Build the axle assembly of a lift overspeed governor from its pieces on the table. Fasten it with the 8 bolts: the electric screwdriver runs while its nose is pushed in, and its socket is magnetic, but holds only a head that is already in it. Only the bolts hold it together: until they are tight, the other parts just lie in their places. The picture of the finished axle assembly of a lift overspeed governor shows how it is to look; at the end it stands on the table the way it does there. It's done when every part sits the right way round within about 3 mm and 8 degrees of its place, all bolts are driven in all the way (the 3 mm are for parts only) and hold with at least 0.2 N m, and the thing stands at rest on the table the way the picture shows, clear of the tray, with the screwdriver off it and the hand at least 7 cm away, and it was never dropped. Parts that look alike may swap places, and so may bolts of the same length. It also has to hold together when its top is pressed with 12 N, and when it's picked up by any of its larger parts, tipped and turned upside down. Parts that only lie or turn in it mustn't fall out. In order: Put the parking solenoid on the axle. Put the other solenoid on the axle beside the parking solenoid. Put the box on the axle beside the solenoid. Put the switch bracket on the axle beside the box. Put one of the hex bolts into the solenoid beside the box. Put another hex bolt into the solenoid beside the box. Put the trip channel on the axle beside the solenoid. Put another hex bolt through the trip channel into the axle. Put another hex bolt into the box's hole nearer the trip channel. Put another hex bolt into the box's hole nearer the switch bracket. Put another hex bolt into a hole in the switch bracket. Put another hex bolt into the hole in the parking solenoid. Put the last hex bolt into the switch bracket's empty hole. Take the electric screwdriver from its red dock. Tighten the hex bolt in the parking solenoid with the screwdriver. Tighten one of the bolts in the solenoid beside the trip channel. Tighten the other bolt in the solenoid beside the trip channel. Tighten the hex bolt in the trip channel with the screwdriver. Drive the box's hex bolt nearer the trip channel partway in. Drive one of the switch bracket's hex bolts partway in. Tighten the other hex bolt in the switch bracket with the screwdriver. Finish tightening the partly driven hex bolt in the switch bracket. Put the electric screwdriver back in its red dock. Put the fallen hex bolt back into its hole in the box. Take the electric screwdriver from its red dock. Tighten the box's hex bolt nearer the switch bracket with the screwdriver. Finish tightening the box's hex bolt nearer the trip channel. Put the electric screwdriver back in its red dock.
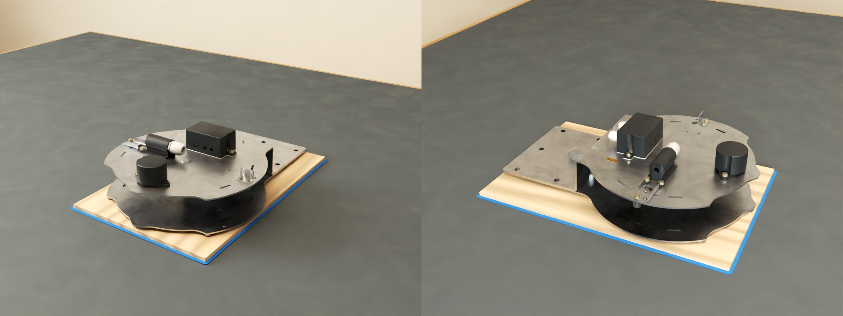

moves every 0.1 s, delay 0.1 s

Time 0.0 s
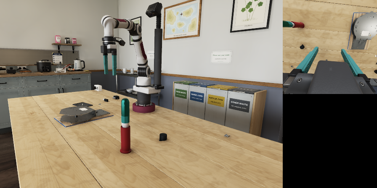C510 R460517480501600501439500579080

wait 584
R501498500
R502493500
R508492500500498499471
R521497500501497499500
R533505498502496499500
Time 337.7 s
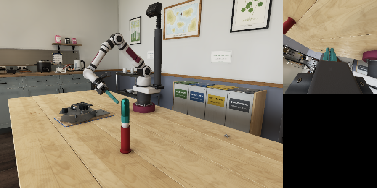C510 R469558498571567478501530595002

R551501480497481511500
R550501480496481510500
R550502480496482510500
R550502480495482510500
R549502480495482509500
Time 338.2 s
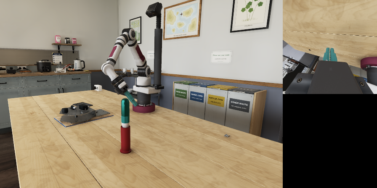C510 R496559488559580497462531587002

R547503479494483509500
R547504479493483508500
R548504480493483508500
R549504480493483508500
R550504480493483507500
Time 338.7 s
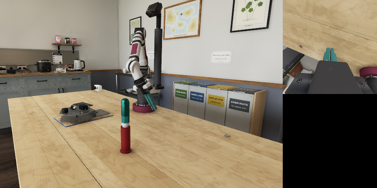C510 R521562478544590506431529566002

R550505480492483506500
R551506482491483506500
R551506482491482506500
R552506482491482506500
R553506483490482505500
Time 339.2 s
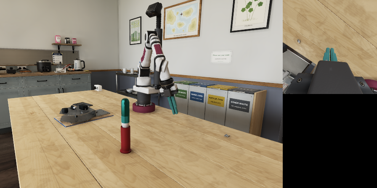C510 R548565469529596505410525537002

R554506485490482505500
R555507486489482505500
R555509487489481504500
R554510488488480503500
R554511488488480503500
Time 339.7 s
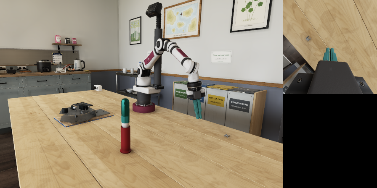C510 R575569462518598496402518500002

R554512488487479503500
R553513488486477502500
R551516489485475501500
R549519491484474501500
R541521494485476500500
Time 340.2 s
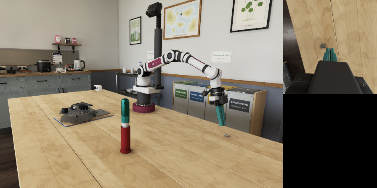C510 R599575457517597482408509462002

R527523497488481499500
R515520499492487499500
R507515500
R502508499498498499500
hold
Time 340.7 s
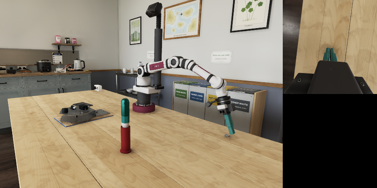C510 R611586456523593472423499436002

R500501500500500499500
hold
hold
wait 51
R500501500
R500504500
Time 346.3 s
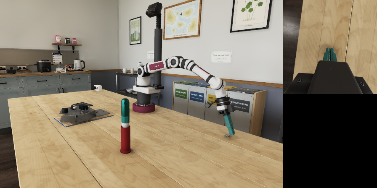C510 R611586456524593471424500436002

R499507499
R499508500
R500506500
R499503502
R498500503
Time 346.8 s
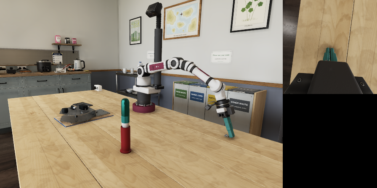C510 R611590455524593471424500435002

R497499504
R496500505
R496500505
R495500505
R494501507
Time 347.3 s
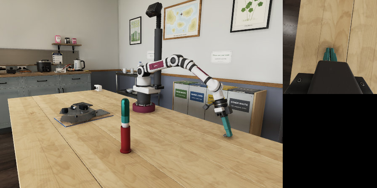C510 R610589458524593471424500436002

R493500509
R491500512
R490499513
R488499514
R487500514
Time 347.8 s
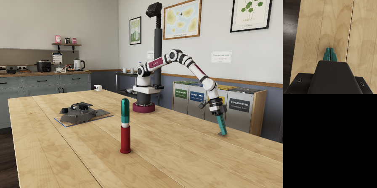C510 R605589463524593471424500436002

R488501512
R490501511
R493500508
R496501506
hold
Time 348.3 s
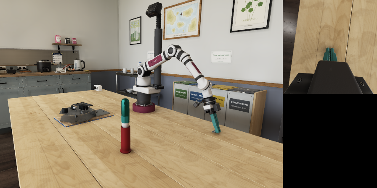C510 R600589469524593471424500436002

hold
hold
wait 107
R500497500
R501493499
R501492499500498501500
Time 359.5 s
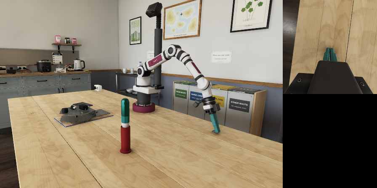C510 R600589469524593471424500436002

R501494500500495503526
R500496500500490505500
R500498501499486507500
R499499502499481508500
R498499502499476510500
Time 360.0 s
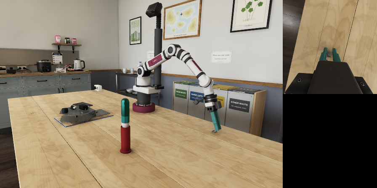C510 R600586469521594474433495426025

R497499502500472511500
R497499503501470512500
R497499504501469511500
R497500504501469510500
R497500503502469510500
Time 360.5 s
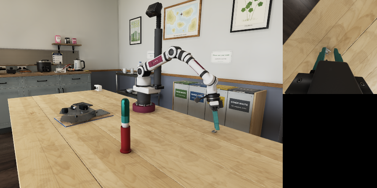C510 R597586471514598484480486403028

R497500503502469509500
R498500503503469508500
R498500503504471507500
R498500503503475506500
R498501502503480504500
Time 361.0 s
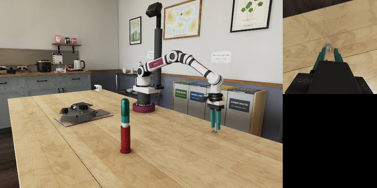C510 R595585472505600494537493407028

R499501501502484503500
R499501500502488502500
R500503500501493501500
R500506500
R500504500
